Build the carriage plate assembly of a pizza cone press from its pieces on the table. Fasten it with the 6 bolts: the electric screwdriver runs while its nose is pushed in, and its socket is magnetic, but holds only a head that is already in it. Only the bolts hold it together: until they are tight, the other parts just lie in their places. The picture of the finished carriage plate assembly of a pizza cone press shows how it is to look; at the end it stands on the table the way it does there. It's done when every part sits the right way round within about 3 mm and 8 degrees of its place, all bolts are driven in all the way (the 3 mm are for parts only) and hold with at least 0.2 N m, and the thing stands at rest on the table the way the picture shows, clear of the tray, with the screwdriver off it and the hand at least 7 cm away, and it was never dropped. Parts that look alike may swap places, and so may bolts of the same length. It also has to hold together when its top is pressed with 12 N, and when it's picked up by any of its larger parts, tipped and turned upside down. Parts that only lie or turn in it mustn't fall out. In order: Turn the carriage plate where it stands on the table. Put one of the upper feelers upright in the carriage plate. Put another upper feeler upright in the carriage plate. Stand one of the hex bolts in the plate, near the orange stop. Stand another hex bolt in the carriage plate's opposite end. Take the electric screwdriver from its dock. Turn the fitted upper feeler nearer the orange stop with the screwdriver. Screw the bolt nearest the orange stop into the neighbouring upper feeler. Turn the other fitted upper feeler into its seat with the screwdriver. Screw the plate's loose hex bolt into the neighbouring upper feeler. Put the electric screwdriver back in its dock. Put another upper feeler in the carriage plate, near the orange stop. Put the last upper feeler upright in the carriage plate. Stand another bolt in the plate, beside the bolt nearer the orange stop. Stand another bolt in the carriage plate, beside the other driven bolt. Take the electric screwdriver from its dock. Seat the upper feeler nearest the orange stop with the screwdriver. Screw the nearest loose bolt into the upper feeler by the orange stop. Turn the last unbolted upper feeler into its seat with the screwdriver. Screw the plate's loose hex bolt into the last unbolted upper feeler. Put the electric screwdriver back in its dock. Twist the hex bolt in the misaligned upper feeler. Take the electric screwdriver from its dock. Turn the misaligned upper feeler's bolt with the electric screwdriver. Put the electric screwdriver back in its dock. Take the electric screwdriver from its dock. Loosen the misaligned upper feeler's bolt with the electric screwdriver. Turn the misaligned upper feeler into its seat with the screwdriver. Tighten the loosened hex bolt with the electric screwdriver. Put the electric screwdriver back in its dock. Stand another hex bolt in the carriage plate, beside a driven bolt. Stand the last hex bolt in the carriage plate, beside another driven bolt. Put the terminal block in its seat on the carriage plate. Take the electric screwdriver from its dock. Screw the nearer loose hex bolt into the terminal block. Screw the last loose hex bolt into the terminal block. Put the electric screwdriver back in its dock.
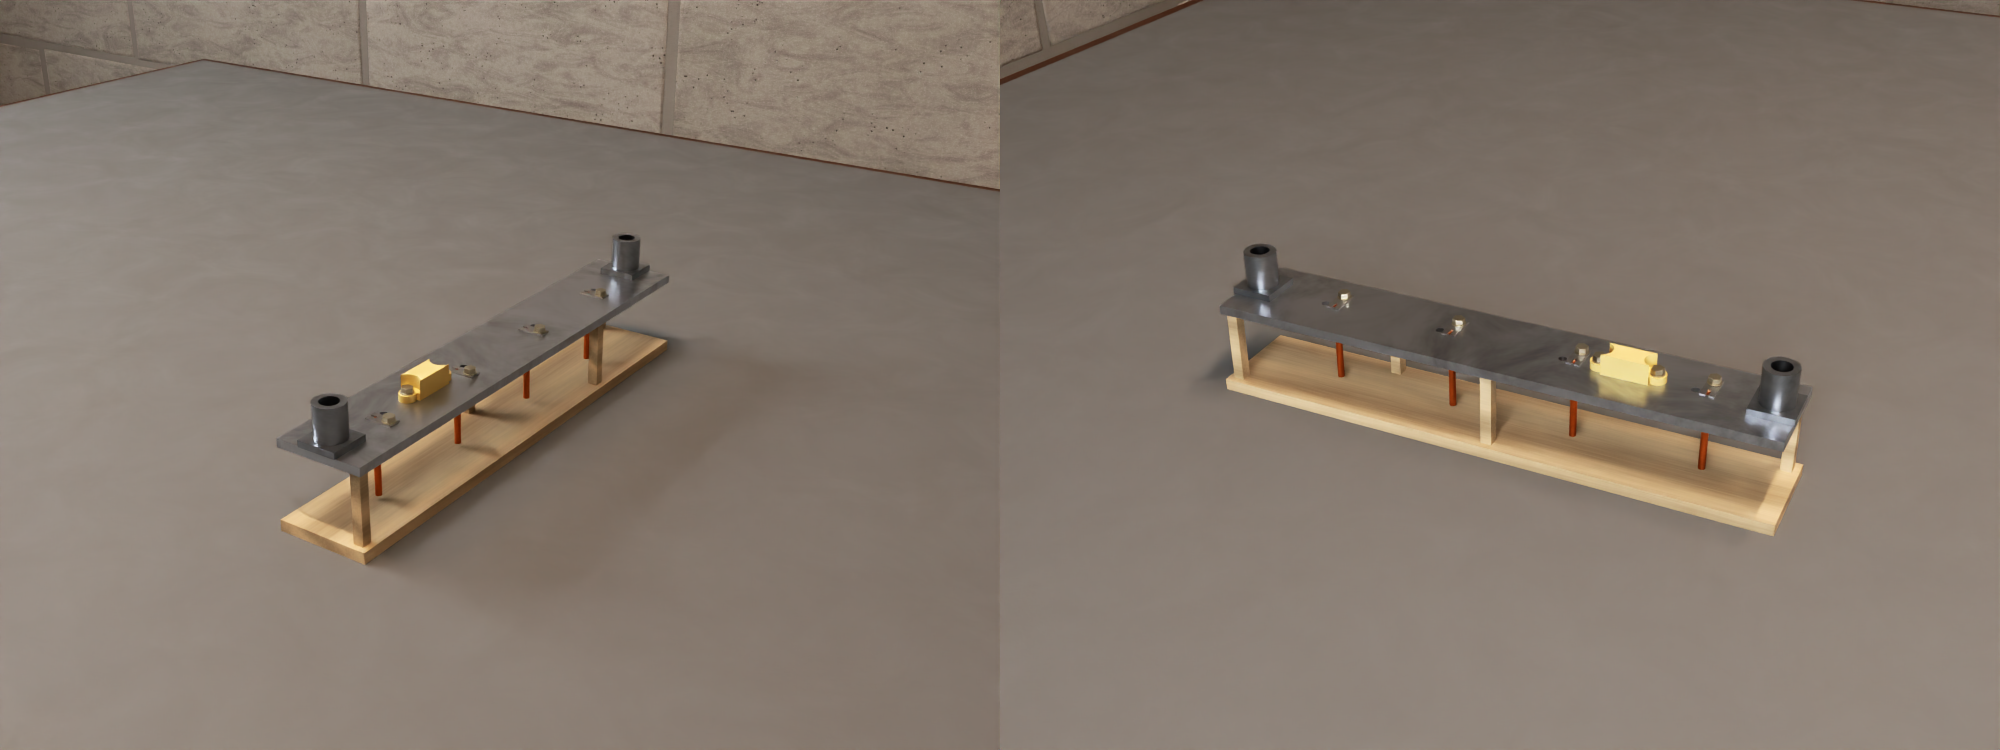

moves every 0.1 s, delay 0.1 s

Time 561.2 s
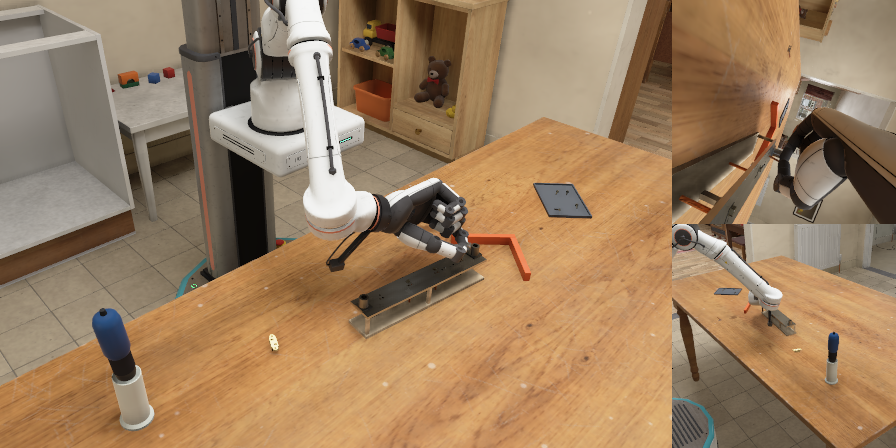C534 R563660474588539471531499595000t524558655i527574657m510564590r486561580l469559572e482561531

hold
R499499501
R498499501501499500500
R499499501t501504498i501496498
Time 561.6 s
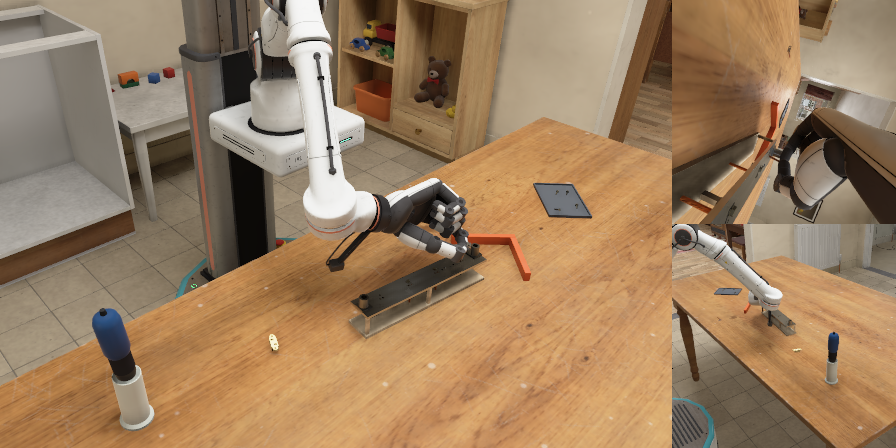C534 R563660474588539472531499595000t524558654i527574657m510564589r486561579l469559573e482561531

R501499501500500500500
R502500501
R502500500
hold
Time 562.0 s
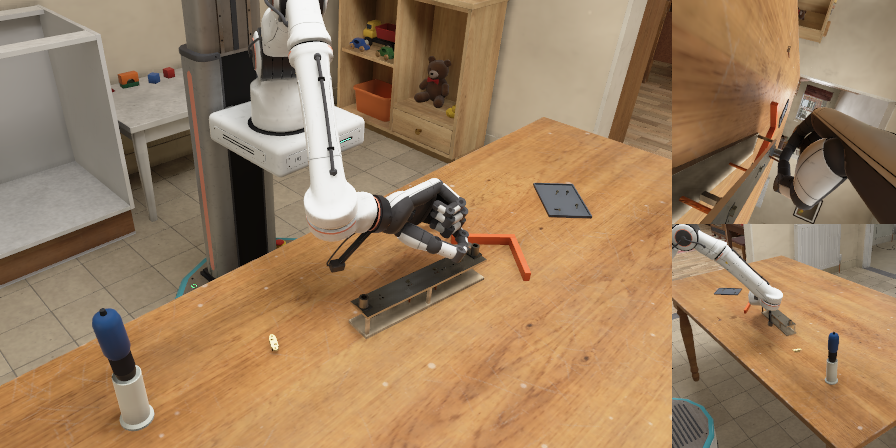C534 R563660474588539472531499595000t525557654i527573657m510564589r486561579l469559573e482562531

R501500501
R502500501
hold
R501500500
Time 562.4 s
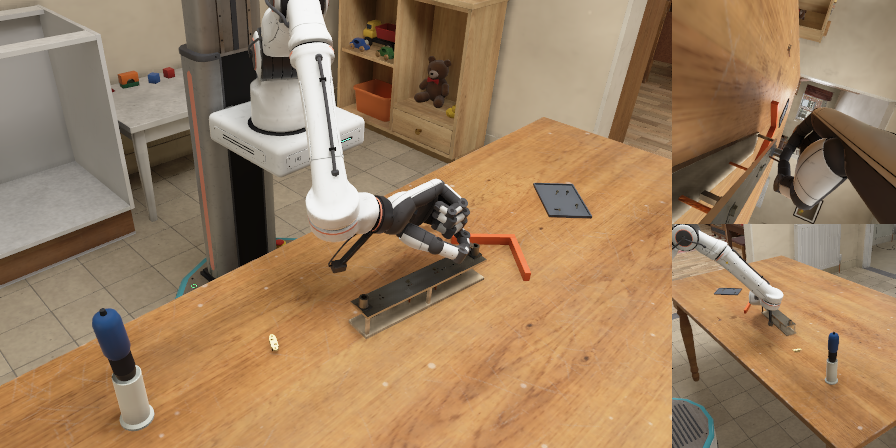C534 R564661474588539472531499595000t524558654i527574657m510564589r486561579l469559573e483562531

R501500500
Ri500497498
Rm500500501r500500501l501500501
Rm500499502r500499502l501499502
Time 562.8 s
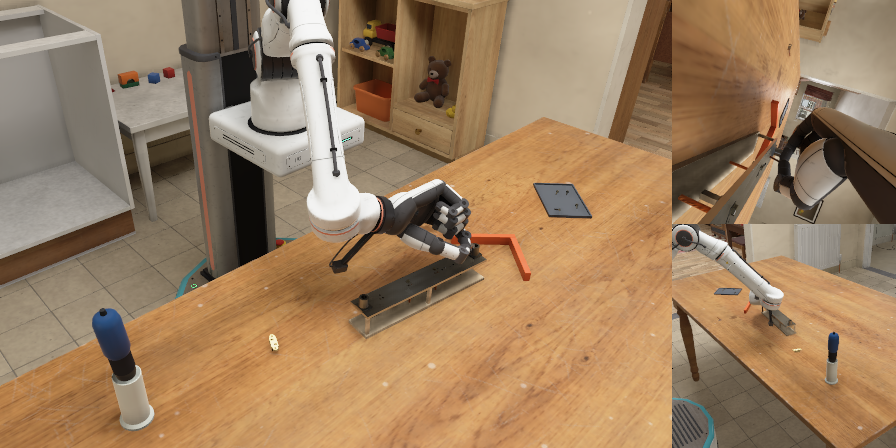C534 R564661473588539472531499595000t524558654i527574657m510564590r486561579l469559573e483562531

R499499501t501503499m500499503r500499502
R497499502r500499502
R497499502
R497499502
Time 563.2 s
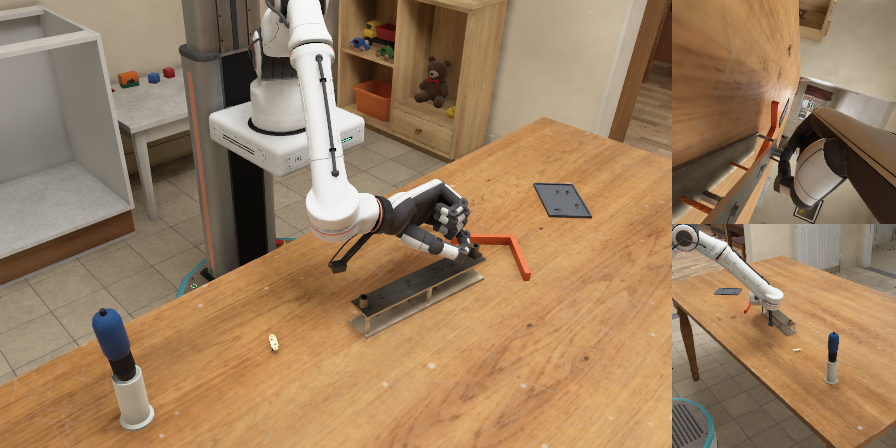C534 R564661474588539472531499595000t524558654i527574657m510563592r486560582l470558574e483562531

R497499501
R498500501l500500501
R499500501
R499500501
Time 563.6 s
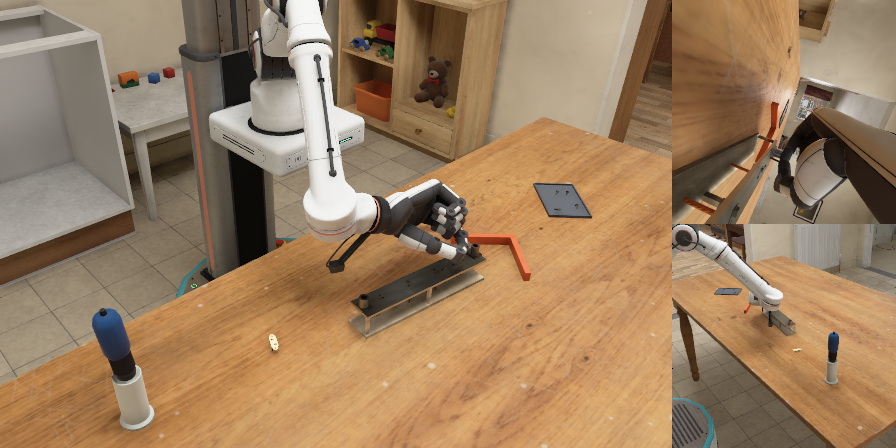C534 R563661474588539472531499595000t524558654i527574657m510563592r486560582l470558575e482562531

R499500501
hold
hold
hold
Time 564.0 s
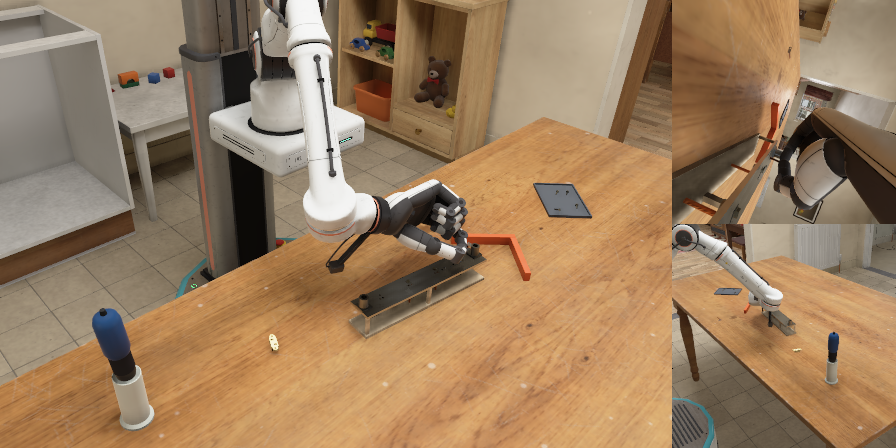C534 R563661474588539472531499595000t524558654i527574657m510563592r486560582l470558575e482562531

hold
hold
R499499501500500499500
R499499501499500498500
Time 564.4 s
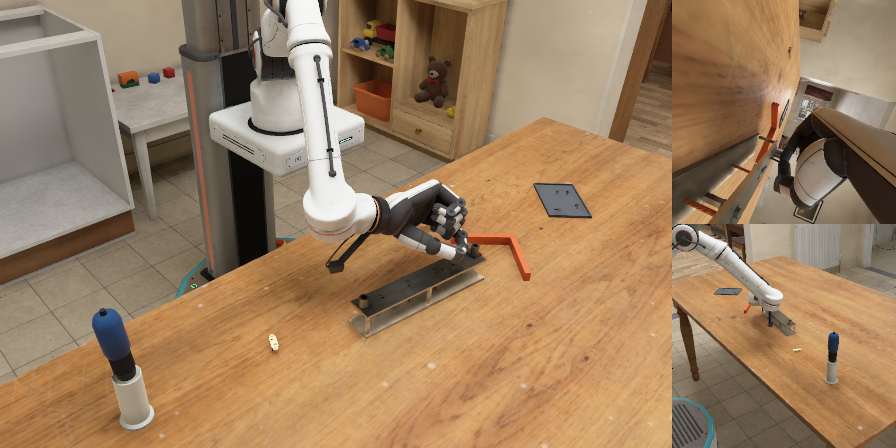C534 R563661474588539472531499595000t524558654i527574657m510563593r486560582l470558575e482562531

R499499501499500497500
R498500501498501495500
R497500501497501494500
R496500501498500493500
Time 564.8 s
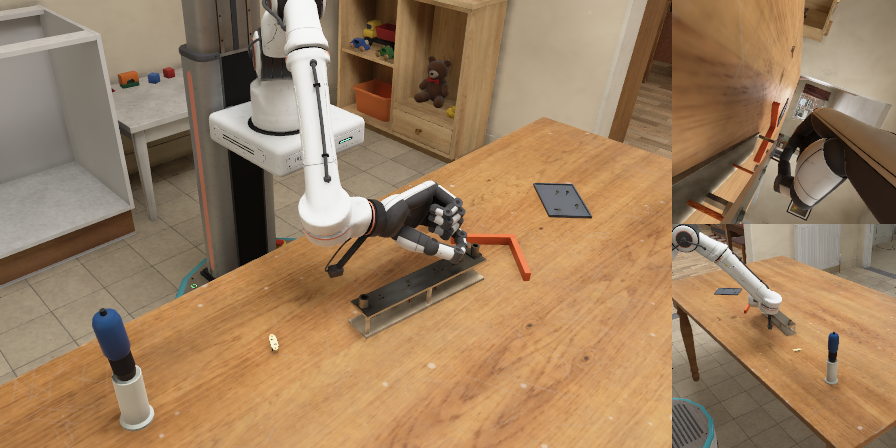C534 R562661474590533471531499595000t524558654i527574657m510563593r486560582l470558575e481563530

R497501501498500495500t501504498i501496498
R498501502499500498500m500500499r500501499l500500498
R498501502m500501498r500501498l500501498
R498502501m500501497l500501498
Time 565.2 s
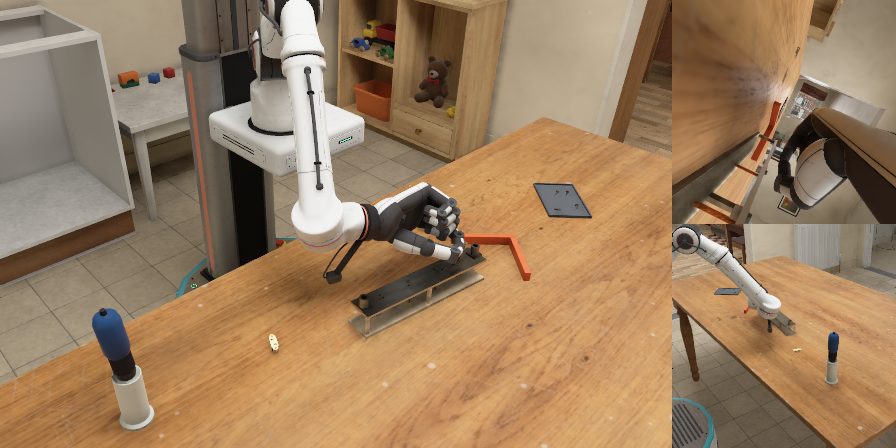C534 R561661474591527470531499595000t524558654i527574657m510563592r486560582l470558574e480564529

R498502501r500501498
R499502501l500500499
R501502501
hold
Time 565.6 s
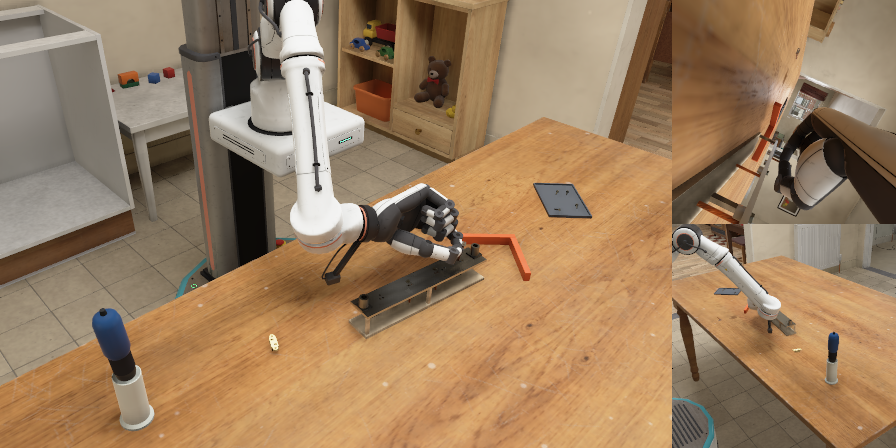C534 R561661474591527470531499595000t523558655i527574657m510564590r486561580l470559573e480565529

R501501501
hold
R501500501
hold
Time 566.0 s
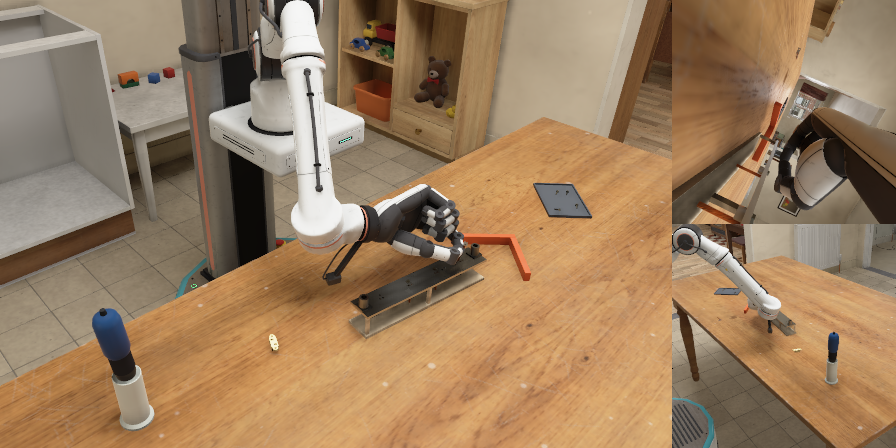C534 R561662474591527470531499595000t523558654i527574657m510564590r486561579l470559573e480565528

hold
R500500501
hold
hold
R501500501t503505498
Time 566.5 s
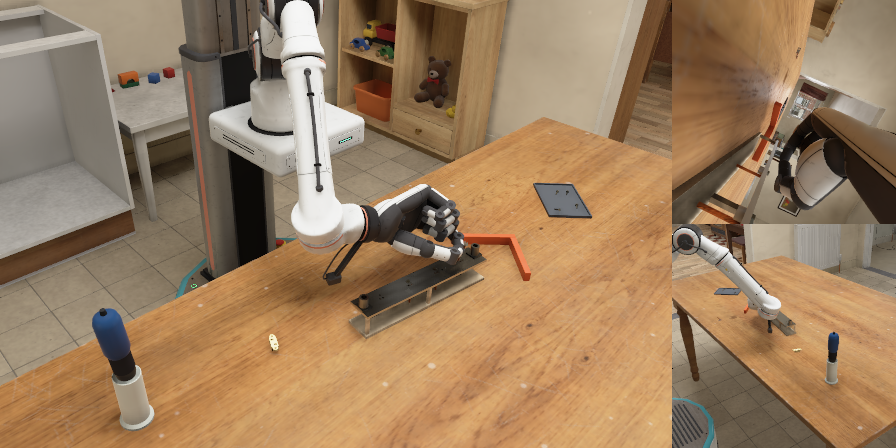C534 R561662474591527470531499595000t523558654i527574657m510564590r486561579l470559573e480565528

hold
R502501501
R502501501500499499500
Rt502504498i500497498
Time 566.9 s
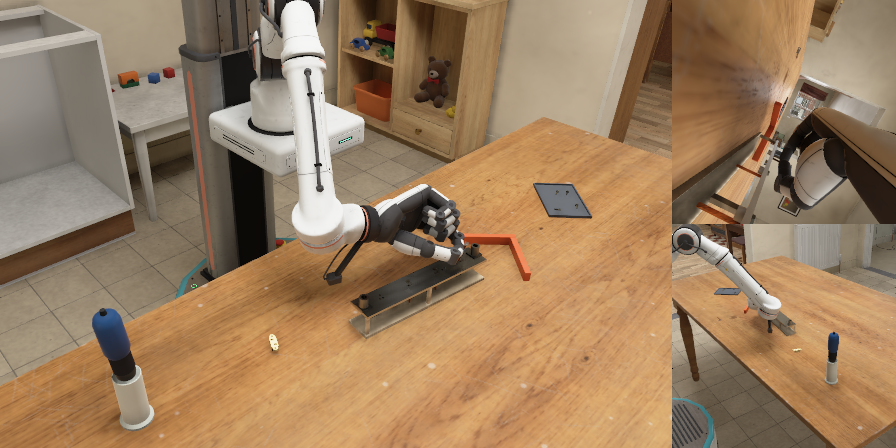C534 R561662474591527470531499595000t523558654i527574657m510564590r486561579l470559573e481565528

R500501501500500500500m499499502r500499502l500500501
Ri500496498
R500500501i501496498
Rm500500501l500499501
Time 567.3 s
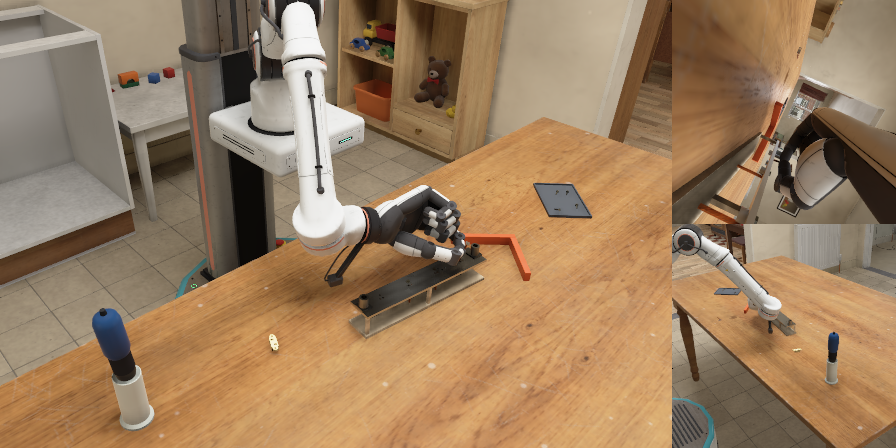C534 R562662474592527471531499595000t524558654i526574657m509563591r486560581l470559573e481566528

Rr500500501
Rm500500501l500499501
R500498501m500500501
R499497501l500500501
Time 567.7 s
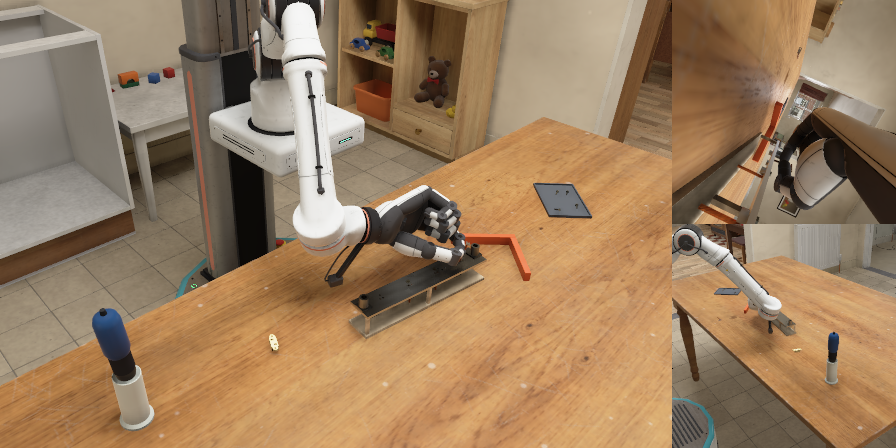C534 R562662474592527471531499595000t524558654i527574657m509563592r486560582l470558574e481566528

R499495501501500503500t502504498
R499494500502500507500
R499495500502500508500
R499497501501500507500
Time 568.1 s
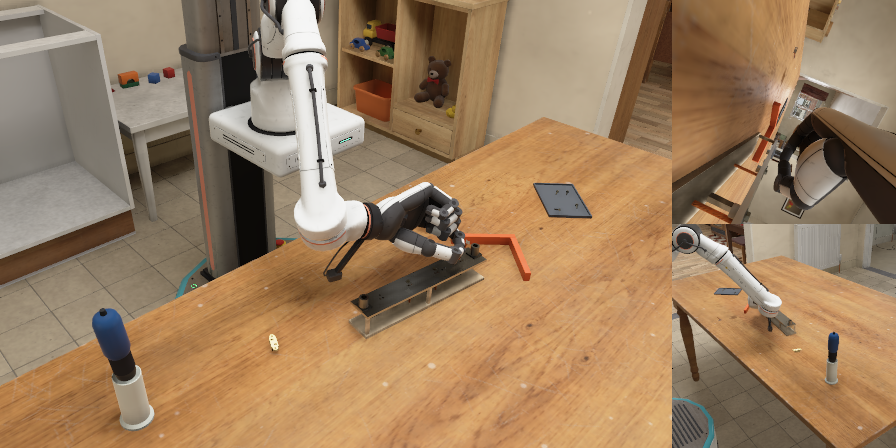C534 R562661474590532471531499595000t524558654i527574657m509563592r486560582l470558575e481563530

R499497501501500505500
hold
hold
hold
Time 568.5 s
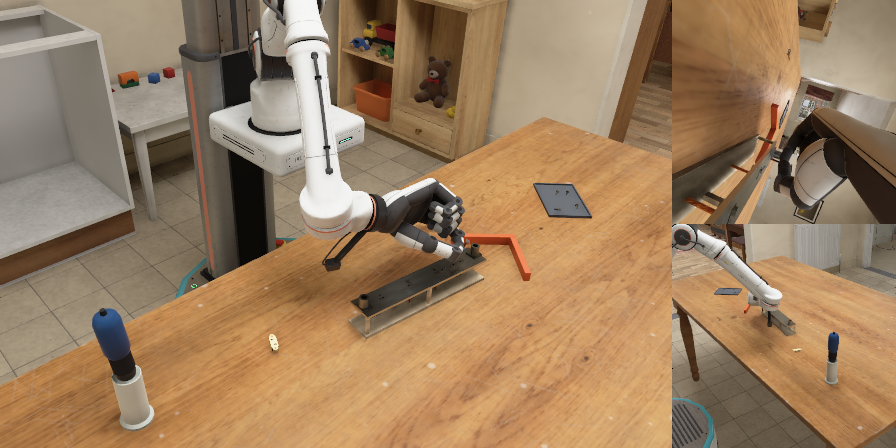C534 R561661474588539472531499595000t524558654i527574657m509563592r486560582l470558575e481561531

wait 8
R502500502
R504501503
R503502504500500499500
R502502503
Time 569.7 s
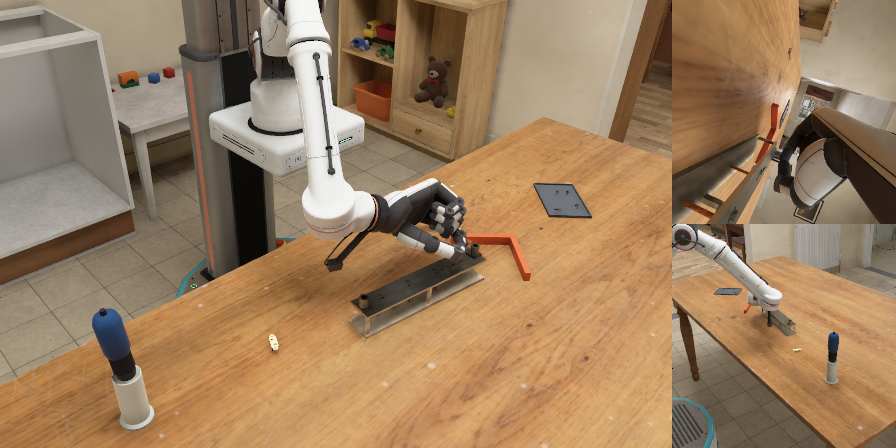C534 R562661475588539472531499595000t524558654i527574657m509563592r486560582l470558575e482561531

R501501502
R500501501
hold
R500500501
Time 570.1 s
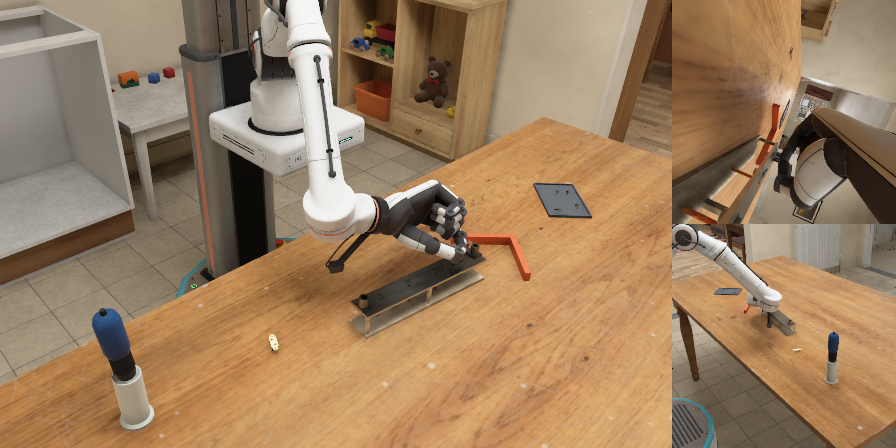C534 R563662475588538472531499595000t524558654i527574657m509563592r486560582l470558575e482562531

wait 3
R498499501
R498500501500500501500
R498500501
hold
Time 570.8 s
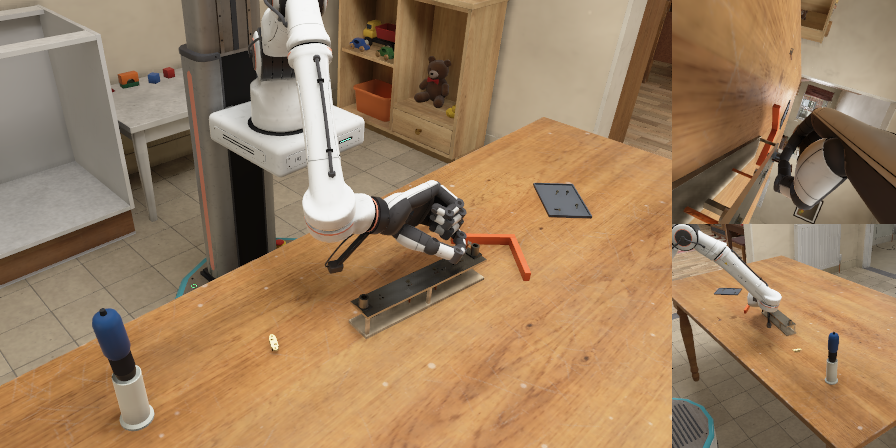C534 R562662475588539472531499595000t524558654i527574657m509563592r486560582l470558575e482562531

hold
hold
hold
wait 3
R500500501500500499500
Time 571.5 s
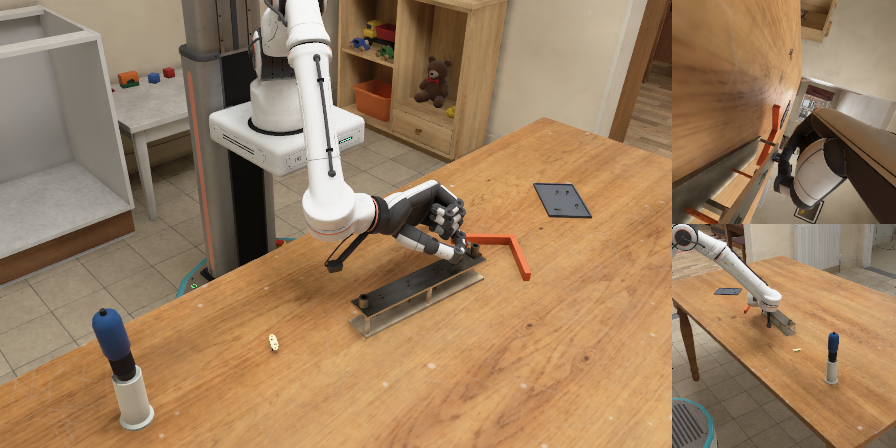C534 R562662475588539472531499595000t524558654i527574657m509563592r486560582l470558575e482562531

R500499500
R501499500
hold
R502500501
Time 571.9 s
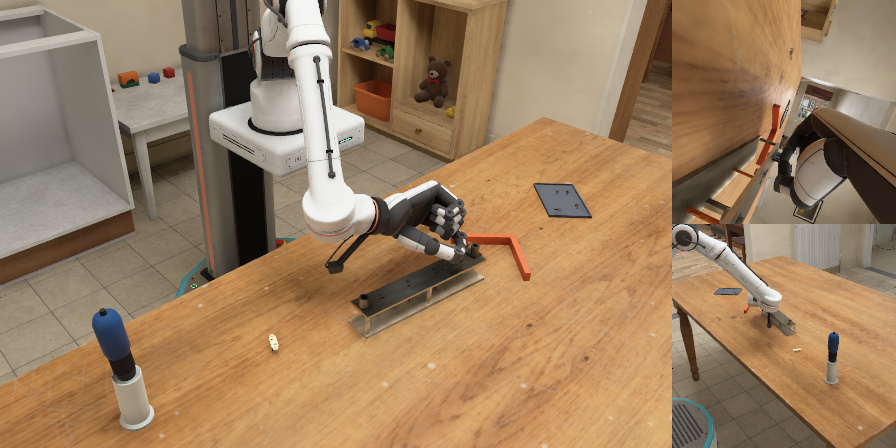C534 R563662475588539472531499595000t524558654i527574657m509563592r486560582l470558575e482562531

hold
R502500500
hold
R502500500
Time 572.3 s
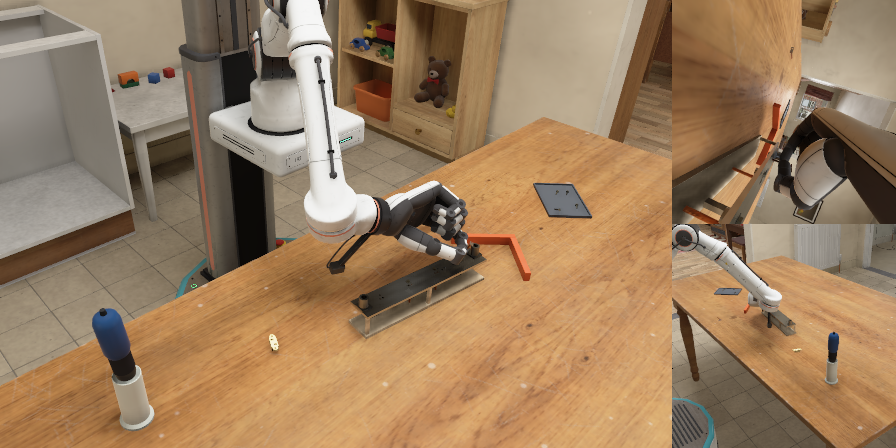C534 R563662475588539472531499595000t524558654i527574657m509563592r486560582l470558575e482562531

hold
R502499500
hold
R501500501
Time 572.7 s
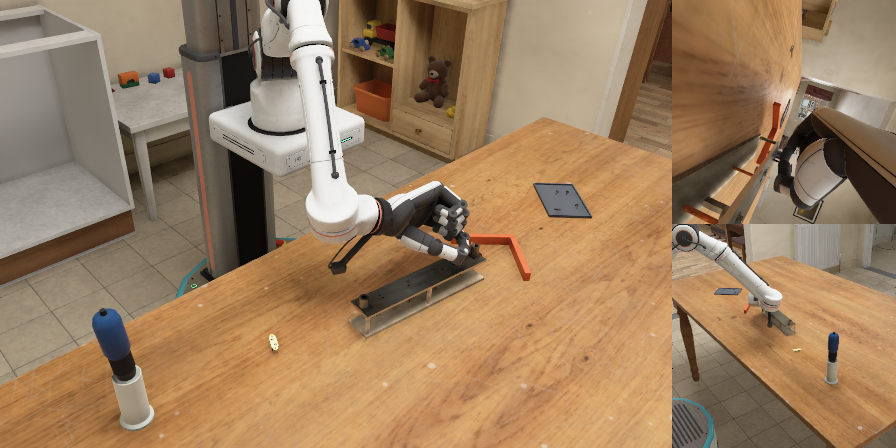C534 R564662475588539472531499595000t524558654i527574657m509563592r486560582l470558575e483562531

Rt502504498
R498499501
R497499501
R497500501
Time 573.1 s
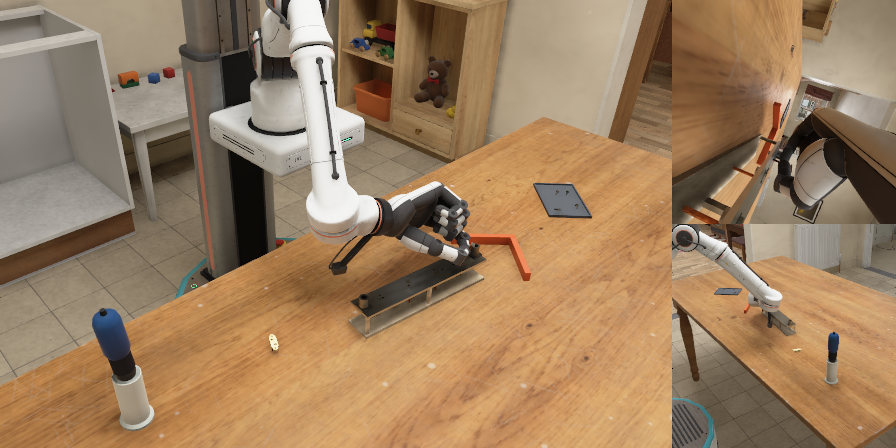C534 R564663475588539472531499595000t524558654i527574657m509563592r486560582l470558575e483563531

R497500502
R497500502m500500499r500500499l500500499
R497500502t502505497m500501498r500500498l500501498
R498500502
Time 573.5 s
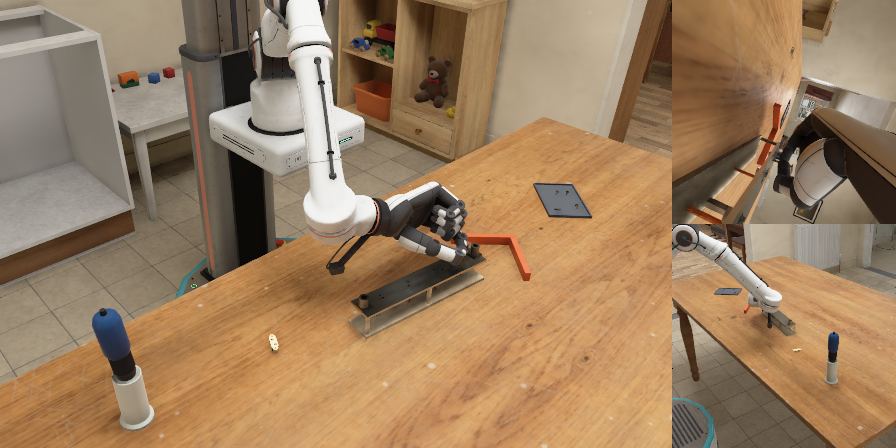C534 R563663475588539472531499595000t524557655i527574657m509563592r486560582l470558575e482562531

Rm500501498r500501498l500501498
hold
hold
Rm500500499
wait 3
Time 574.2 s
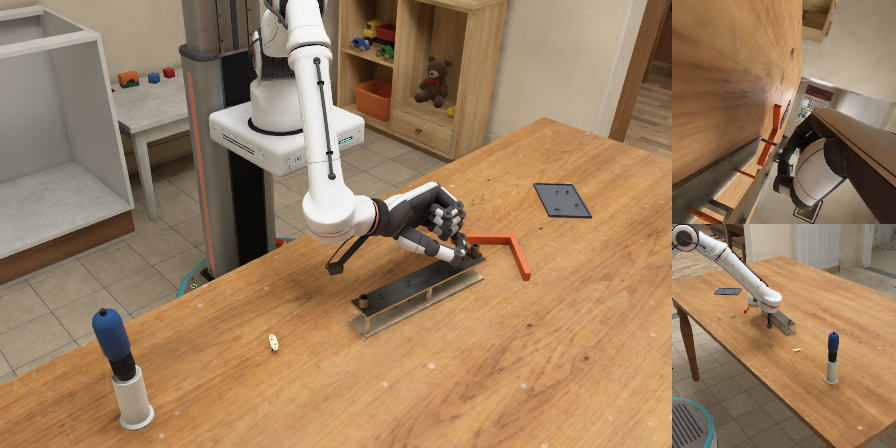C534 R563663475588539472531499595000t525557655i527574657m509564589r486561579l469559572e482562531

hold
R499499501500500499500
R498499501499500498500
R497500501498501496500
R497500500498501494500
R497500500498500493500
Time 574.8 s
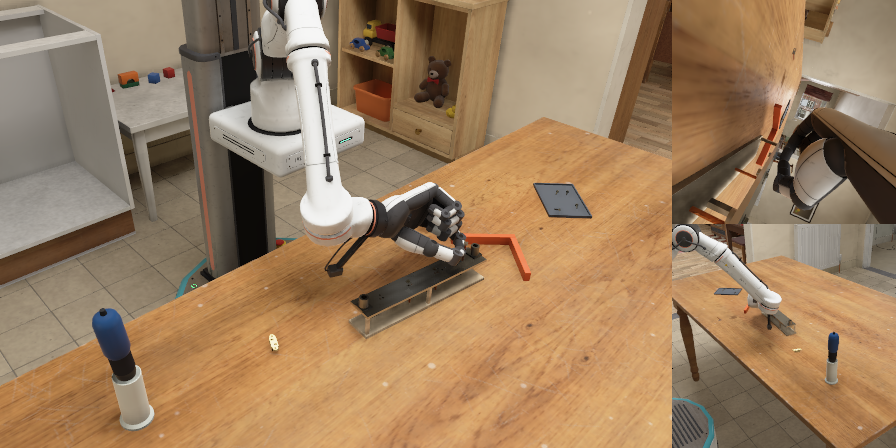C534 R562663475589535471531499595000t525557655i527574657m509564589r486561579l469559572e482563530

R497500500498500494500
R497500500499500497500
R498500501
R498500501
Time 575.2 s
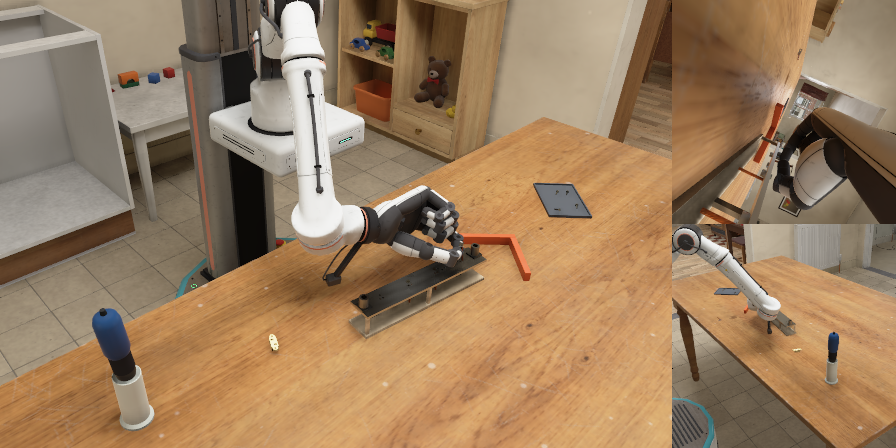C534 R561663475591528470531499595000t525557654i527574657m509564589r486561579l469559572e480565528

hold
R499501501
R500501501
hold
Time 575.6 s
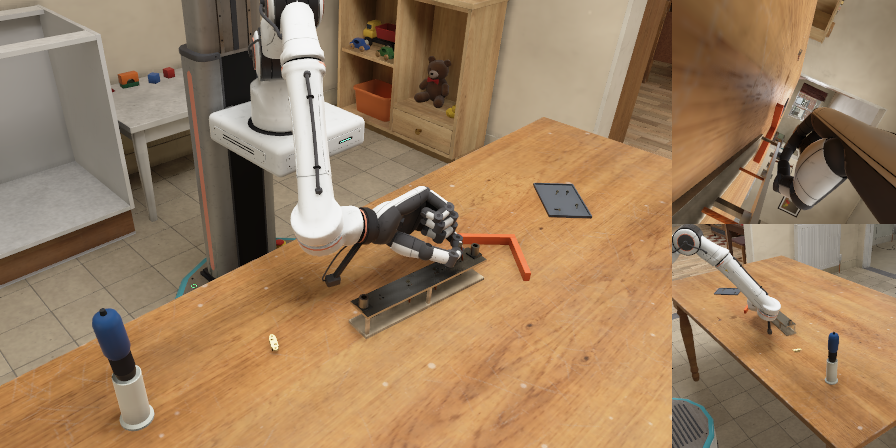C534 R561663475591527470531499595000t525557654i527574657m509564589r486561579l469559572e480566528

R501500500
hold
hold
R500499501t501505498
